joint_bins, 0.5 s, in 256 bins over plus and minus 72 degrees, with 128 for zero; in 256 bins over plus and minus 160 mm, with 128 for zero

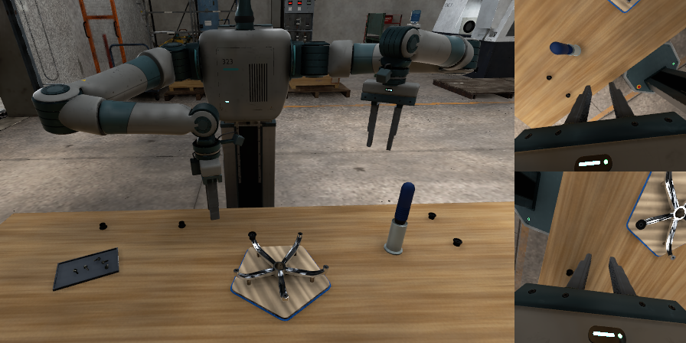R joints 83 31 -95 123 -101 86 -12, 472 -93 104, 1 1 -100, 97 25 1, 40. L joints 96 76 -81 136 -78 99 -149, 397 372 262, 0 -1 -100, -50 -87 1, 40. Torso joints 689. Camera 1173 22 586, -89 1 -46, 2 100 -1

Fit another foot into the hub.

123 148 125 143 119 126 142 80 128 128 128 128 128 128 128 80 127
